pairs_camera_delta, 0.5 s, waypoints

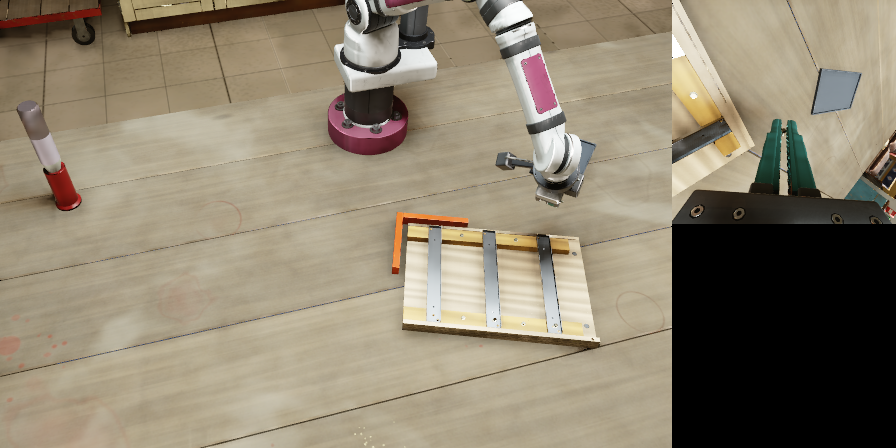R 393 -48 1174, 30 23 93, 40 -91 9, 6. Camera 1668, 0 -67 -74

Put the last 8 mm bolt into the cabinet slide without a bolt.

position x=-48 y=+50 z=-44 rotation rx=+18.0 ry=+21.8 rz=+34.1 grip=-3
